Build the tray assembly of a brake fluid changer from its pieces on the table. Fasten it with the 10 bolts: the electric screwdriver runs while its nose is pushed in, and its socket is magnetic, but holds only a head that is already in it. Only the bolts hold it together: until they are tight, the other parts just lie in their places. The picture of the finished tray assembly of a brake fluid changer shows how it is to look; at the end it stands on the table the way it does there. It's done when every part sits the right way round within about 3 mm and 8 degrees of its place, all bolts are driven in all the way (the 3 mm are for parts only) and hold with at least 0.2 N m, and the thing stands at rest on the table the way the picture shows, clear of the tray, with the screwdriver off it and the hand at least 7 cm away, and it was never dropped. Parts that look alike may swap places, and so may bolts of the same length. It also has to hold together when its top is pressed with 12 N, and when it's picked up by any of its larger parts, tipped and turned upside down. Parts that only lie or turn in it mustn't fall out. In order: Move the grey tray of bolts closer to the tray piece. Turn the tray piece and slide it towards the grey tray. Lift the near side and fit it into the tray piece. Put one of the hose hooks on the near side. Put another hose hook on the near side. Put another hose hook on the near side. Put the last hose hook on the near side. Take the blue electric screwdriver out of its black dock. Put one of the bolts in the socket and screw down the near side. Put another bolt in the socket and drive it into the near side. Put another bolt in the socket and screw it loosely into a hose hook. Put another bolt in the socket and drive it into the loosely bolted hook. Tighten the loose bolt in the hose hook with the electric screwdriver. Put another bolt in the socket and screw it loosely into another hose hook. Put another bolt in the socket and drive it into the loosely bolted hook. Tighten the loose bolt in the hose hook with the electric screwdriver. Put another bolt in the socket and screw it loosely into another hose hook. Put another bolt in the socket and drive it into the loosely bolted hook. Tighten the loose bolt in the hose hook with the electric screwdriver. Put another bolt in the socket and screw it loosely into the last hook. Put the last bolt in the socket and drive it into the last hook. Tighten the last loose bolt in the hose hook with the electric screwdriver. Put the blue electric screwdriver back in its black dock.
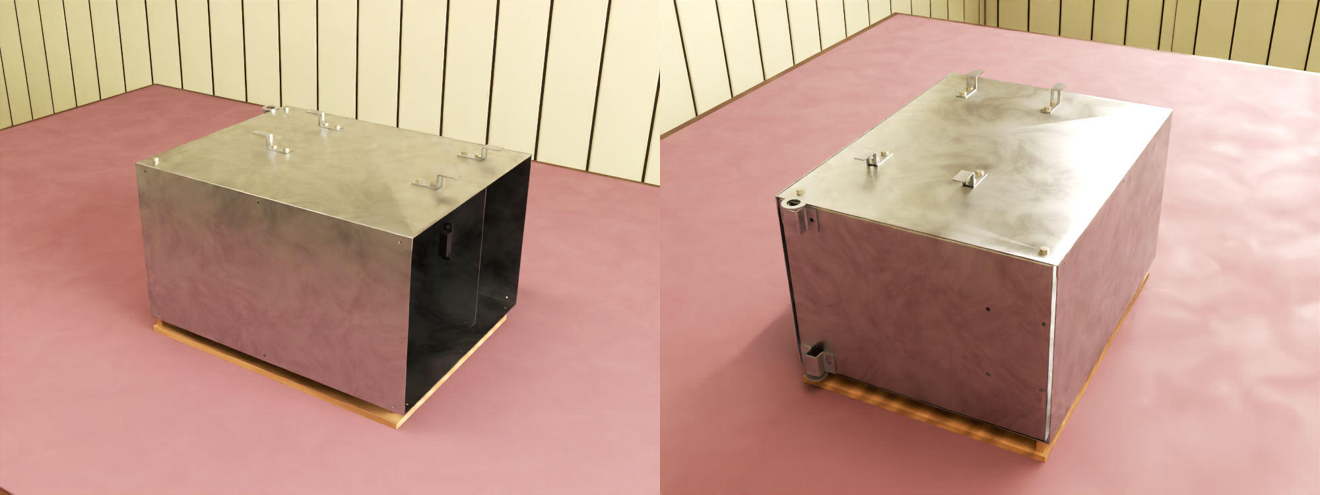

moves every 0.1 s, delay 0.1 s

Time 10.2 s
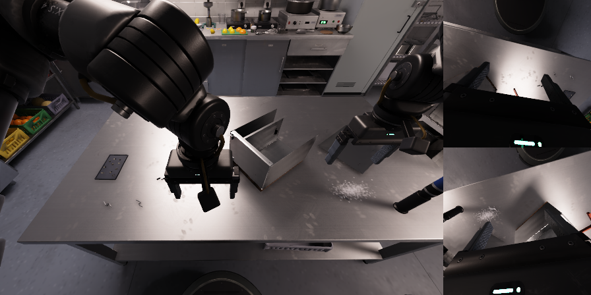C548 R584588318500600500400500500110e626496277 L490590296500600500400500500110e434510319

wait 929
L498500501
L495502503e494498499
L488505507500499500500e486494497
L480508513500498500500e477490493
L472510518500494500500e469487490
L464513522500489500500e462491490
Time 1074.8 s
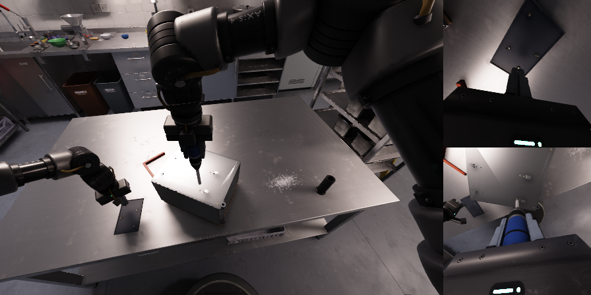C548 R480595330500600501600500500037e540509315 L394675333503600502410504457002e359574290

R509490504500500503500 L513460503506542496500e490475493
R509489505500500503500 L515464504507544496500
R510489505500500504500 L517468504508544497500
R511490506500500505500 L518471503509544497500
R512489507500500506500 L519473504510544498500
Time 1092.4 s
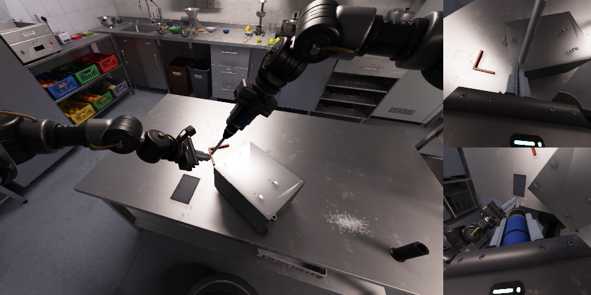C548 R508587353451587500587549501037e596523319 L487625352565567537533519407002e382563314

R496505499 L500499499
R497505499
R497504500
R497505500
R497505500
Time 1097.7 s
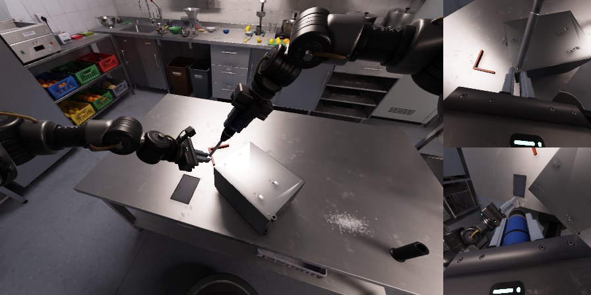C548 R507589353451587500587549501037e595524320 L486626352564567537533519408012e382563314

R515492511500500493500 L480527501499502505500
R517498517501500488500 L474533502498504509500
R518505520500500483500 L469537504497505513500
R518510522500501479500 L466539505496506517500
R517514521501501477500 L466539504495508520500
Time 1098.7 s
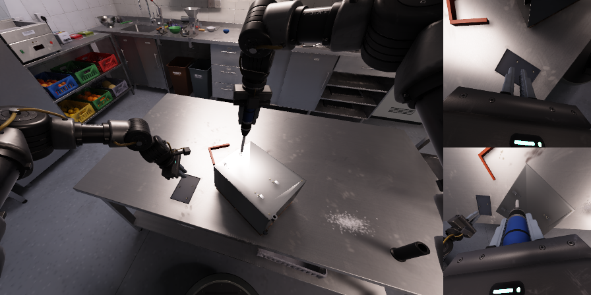C548 R522596368498600501600502500037e565514321 L457660356527595514501515401012e390563318

L470537503492509518500
R501500499 L473536503493508515500
L477535503495506511500
R500499499 L484528502497504507500
L490521501498502504500
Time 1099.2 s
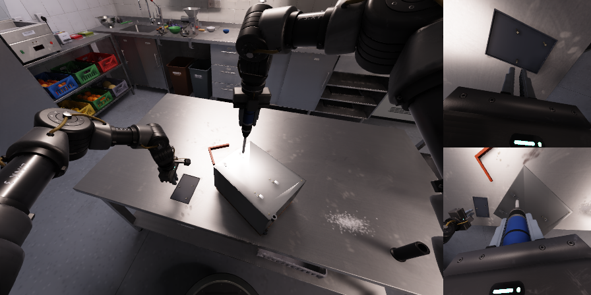C548 R522598368500600501600500500037e563515322 L443679358503600501485501401012e406569324

L495512501
L498506500
L500502500
L500501500
hold
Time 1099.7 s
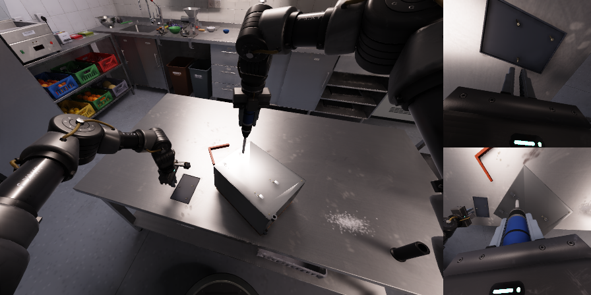C548 R522598368500600501600500500037e563515322 L441684359500600499484499401012e409574324

hold
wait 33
R500500500
R501502500
R502505500
R503508500
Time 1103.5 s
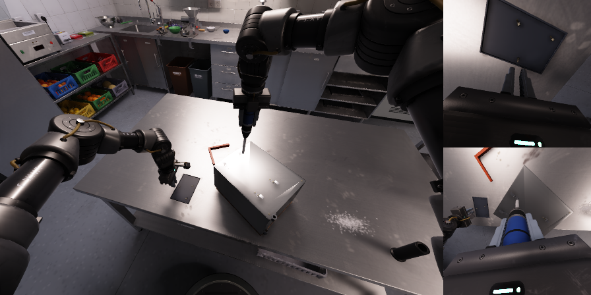C548 R522599368500600501600500500037e563516322 L441684359500600499484499401012e409574324

R503511500
R502511500e500504503
R501509500
R500505499
R500503499
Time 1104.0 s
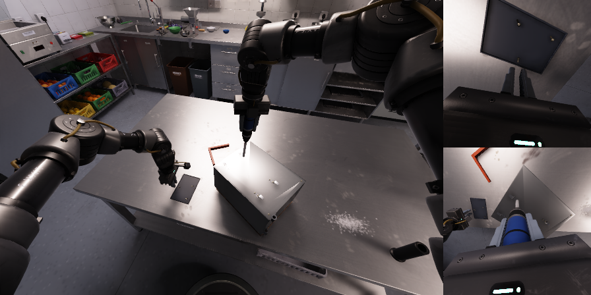C548 R523605369500600501600500500037e565519323 L441684359500600499484499401012e410574324

R500501499
R500501500
hold
hold
hold
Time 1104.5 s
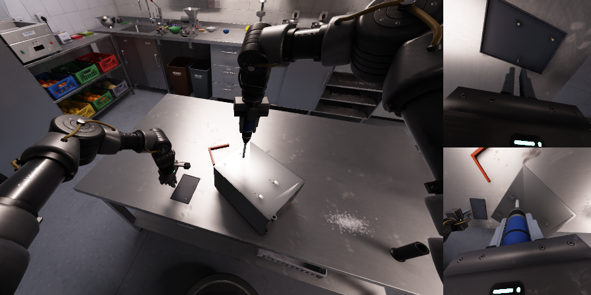C548 R523606369500600501600500500037e565520324 L441684359500600499484499401012e410574324

hold
R500498499
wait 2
R500499499
hold
R500500498
hold
R501499500
hold
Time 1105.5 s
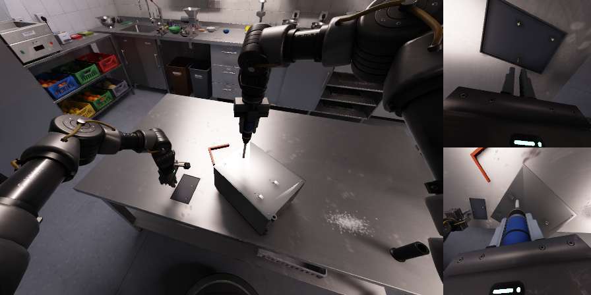C548 R523607368500600501600500500037e565520324 L441684359500600499484499401012e410574324

R500499501
hold
R499500500
R499499499
R499499499
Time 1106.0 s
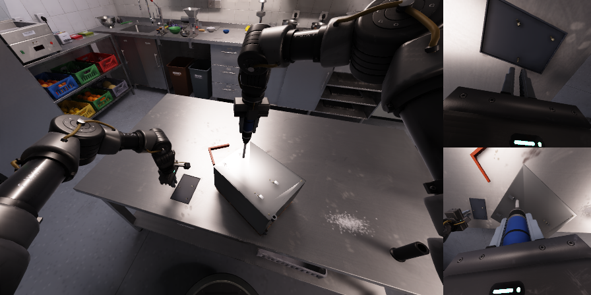C548 R523607369500600501600500500037e564520324 L441684359500600499484499401012e410574324

R499500498500500500500
R500500498
R501500499
R501499500
hold
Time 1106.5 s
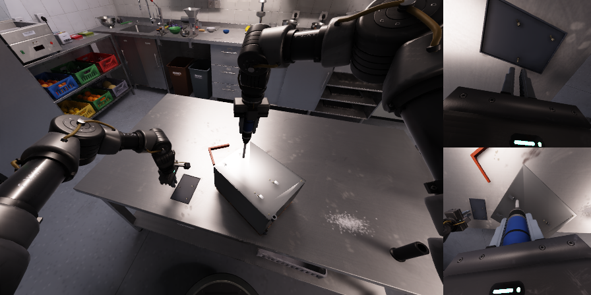C548 R523607369500600501600500500037e565520324 L441684359500600499484499401012e410574324

hold
hold
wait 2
Re504516506
hold
R500500500
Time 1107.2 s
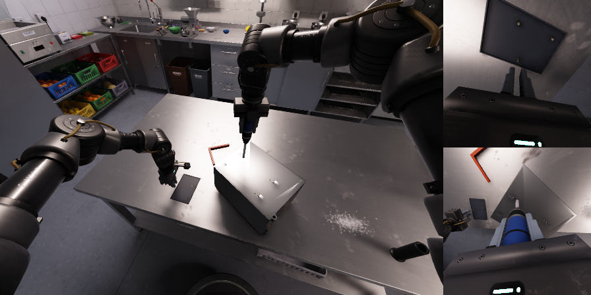C548 R523607369500600501600500500037e566524325 L441684359500600499484499401012e410574324

R500501499e498497500
R500502499
R500504499e498496499
hold
R500504500
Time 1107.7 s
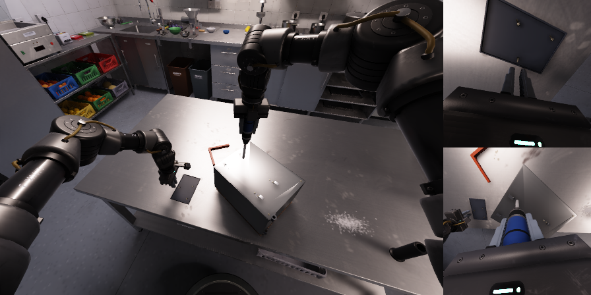C548 R523608369500600501600500500037e566523325 L441685359500600499484499401012e410575325

hold
hold
hold
hold
hold
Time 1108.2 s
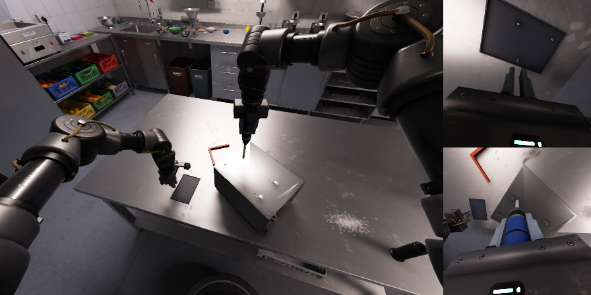C548 R523608369500600501600500500037e565523325 L441685359500600499484499401012e410575325

hold
hold
hold
hold
hold
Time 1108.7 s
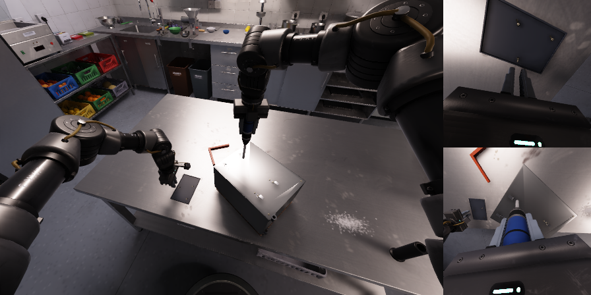C548 R523608369500600501600500500037e565523325 L441685359500600499484499401012e410575325

hold
hold
hold
hold
hold
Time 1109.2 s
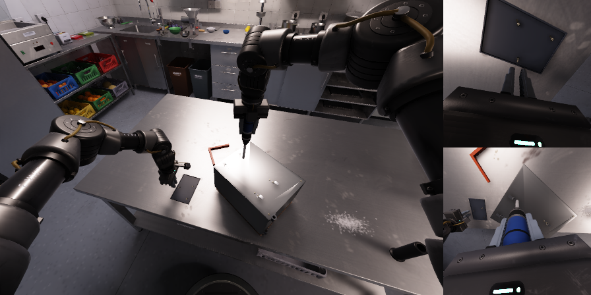C548 R523608369500600501600500500037e565523325 L441685359500600499484499401012e410575325

hold
hold
hold
hold
hold
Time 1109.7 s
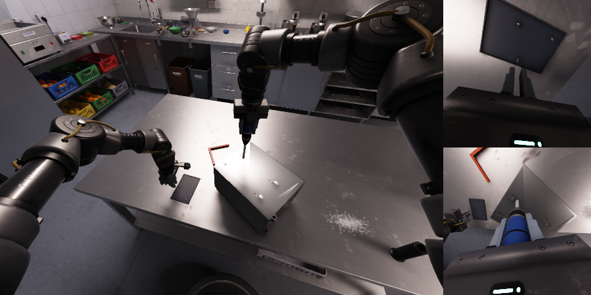C548 R523608369500600501600500500037e565523325 L441685359500600499484499401012e410575325

hold
hold
hold
hold
hold
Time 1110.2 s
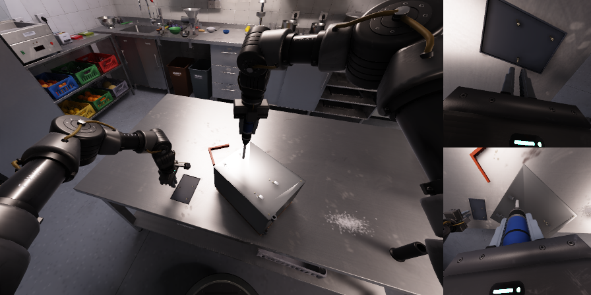C548 R523608369500600501600500500037e565523325 L441685359500600499484499401012e410575325

hold
hold
hold
hold
hold
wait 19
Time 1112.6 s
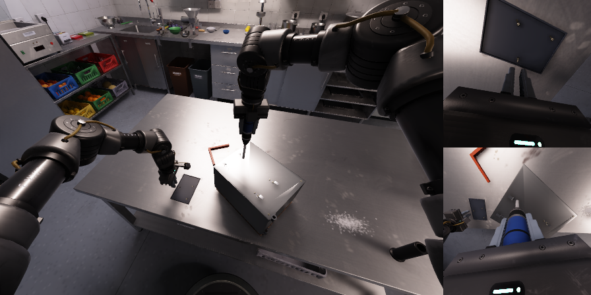C548 R523608369500600501600500500037e565523325 L441685359500600499484499401012e410575325

hold
hold
hold
hold
hold
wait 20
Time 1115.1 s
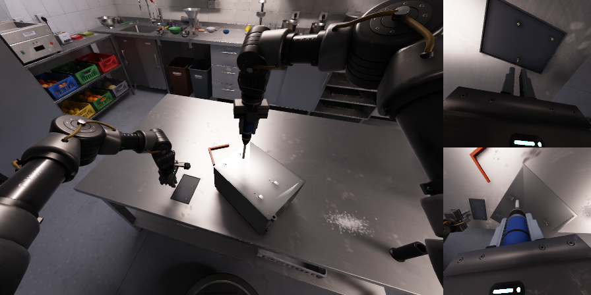C548 R523608369500600501600500500037e565523325 L441685359500600499484499401012e410574325

hold
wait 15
R500498500 L502501500
R500493500 L504503499
R500486499 L508505499
R501475499e496479492 L512506499501499500500
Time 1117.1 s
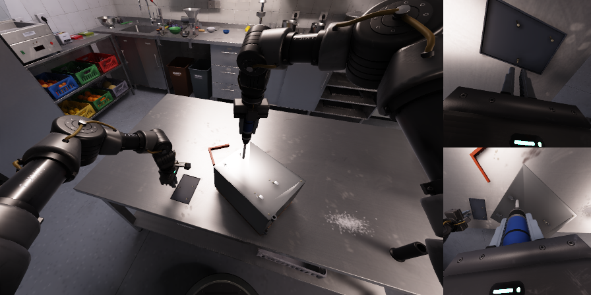C548 R523607369500600501600500500037e565522324 L442685358500600499484499401012e411575324

R500473499 L513507499
R500478498 L511507498500499500500
R500487499 L508507499
L504508500
R500498501 L502507500
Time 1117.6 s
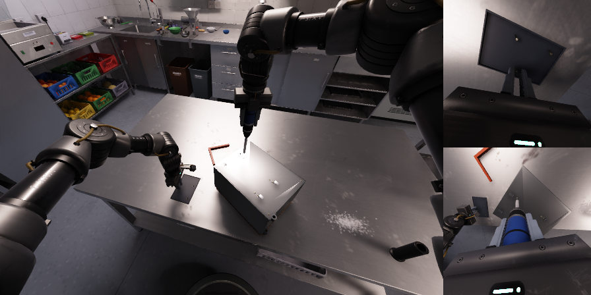C548 R523598369500600501600500500037e564515322 L447688358500600499485500401012e415578325

R500498500 L501504500
L500501499
hold
L500500499500500500497
hold
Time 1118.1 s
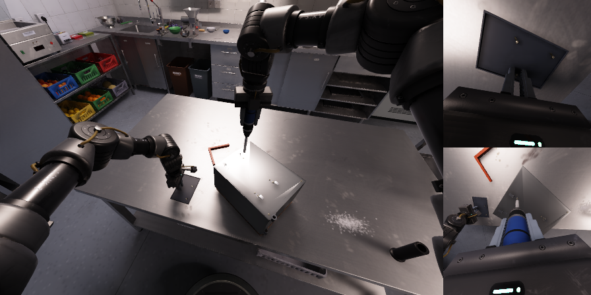C548 R523597369500600501600500500037e564515322 L448690358500600499485499401012e416580325

hold
hold
hold
hold
hold
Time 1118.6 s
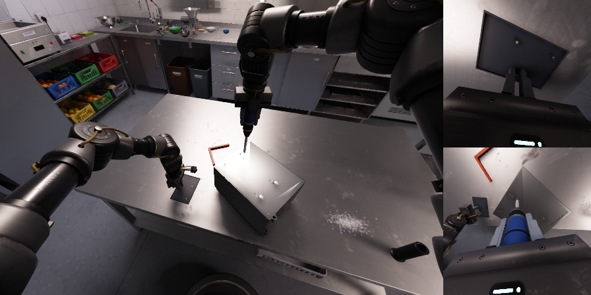C548 R523597369500600501600500500037e564515322 L448691358500600499485499401008e416580324

hold
L500500500501500500492
hold
hold
hold
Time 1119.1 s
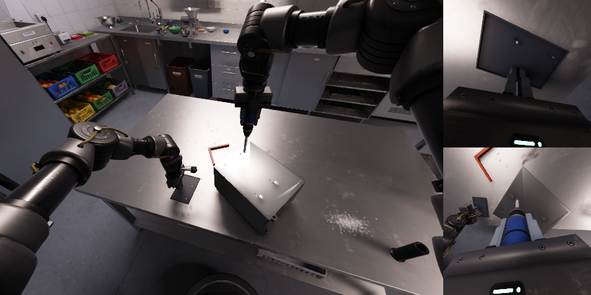C548 R523597369500600501600500500037e564515322 L448691358500600500485500401006e416580324

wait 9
L500497499
L500494499
L503492498
L507493496499501500500
L509498495
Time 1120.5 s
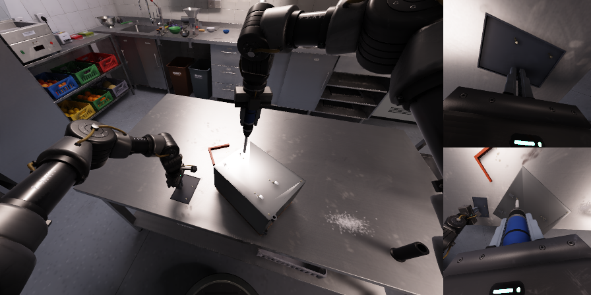C548 R523597369500600501600500500037e564515322 L449688358500600500485500401006e415578325

L507504496500501500500
L504507497
L501506499500500500514
L500503500500500500506
hold
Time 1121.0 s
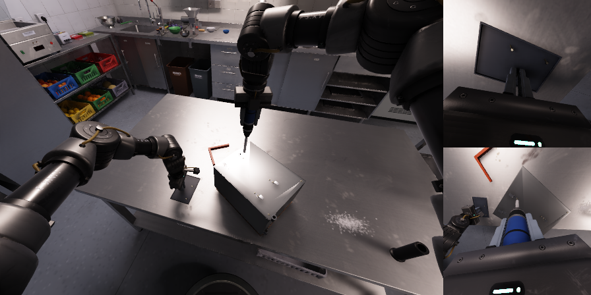C548 R523597369500600501600500500037e564515322 L451690356500600499484500401010e417579325

hold
hold
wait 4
L499498499
L499496500
L497491501
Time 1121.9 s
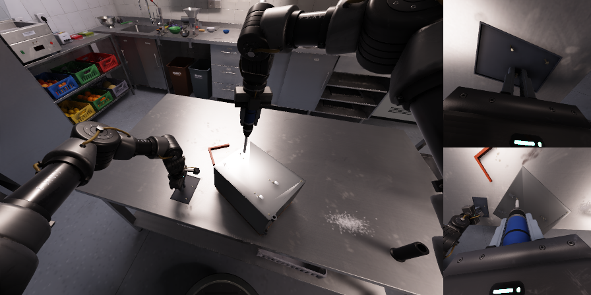C548 R523597369500600501600500500037e564515322 L451690356500600500484500401012e417580325

L493487501
L490487501
L490490501
L493493501
hold
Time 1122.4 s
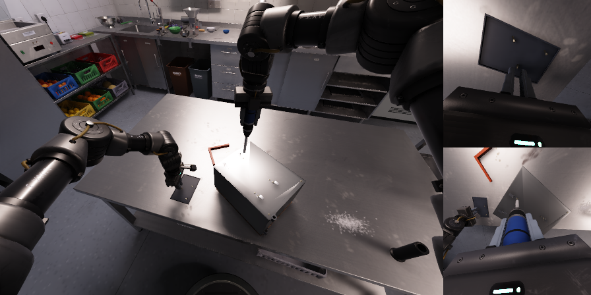C548 R523597369500600501600500500037e564515322 L447685357500600500484500401012e413575325

L499499499
hold
hold
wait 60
L500500500500500500497
L500498500
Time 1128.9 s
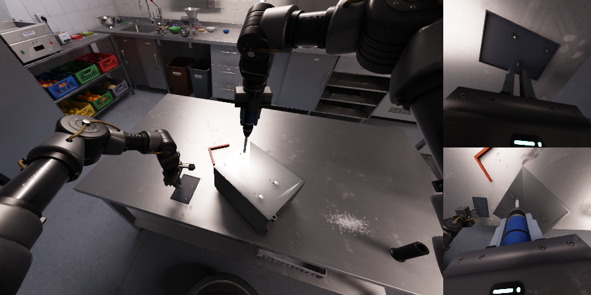C548 R523597369500600501600500500037e564515322 L446684357500600500484500401012e412575325

L500496500500501500500
L500495500500503500500
L500496500500506500500
L500498500500507500500
L501500501500507500500
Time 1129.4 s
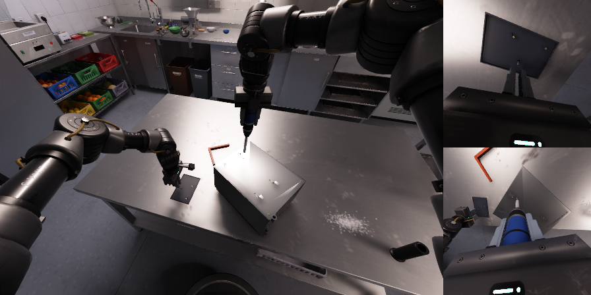C548 R523597369500600501600500500037e564515322 L446683357500600499477499403008e412573325

L500502501500505500500
L500504500501503500500
L500504499
L500502499500501500500
hold
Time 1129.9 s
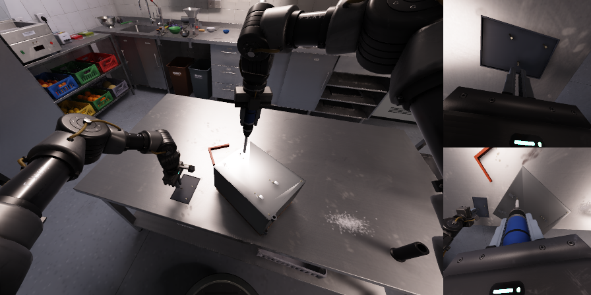C548 R523597369500600501600500500037e564515322 L446684357500600500472500404008e413574325

hold
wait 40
L500501500
L500504499
L501507499
L501510499
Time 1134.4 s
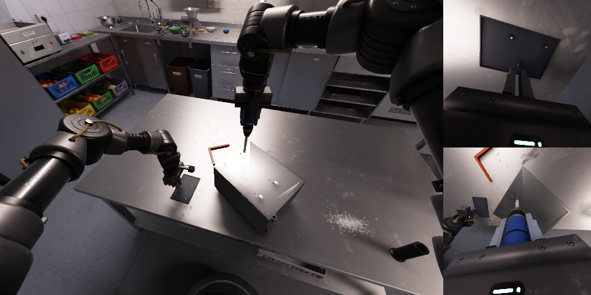C548 R523597369500600501600500500037e564515322 L447686357500600500472500404008e414575325

L500512499
L499511499
L500507500
L500504500
L500502499
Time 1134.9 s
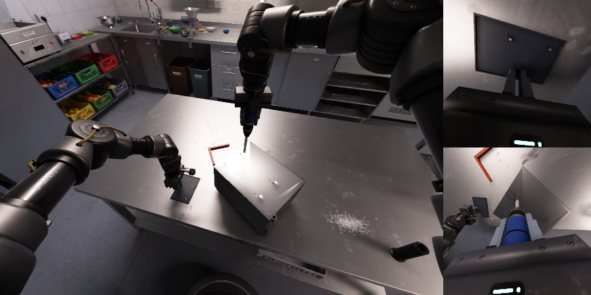C548 R523597369500600501600500500037e564515322 L447690357500600500472500404008e415578325

L500501499
L500500499500500500503
L500500499500500500503
L500500499500500500503
L500500500500500500495
hold
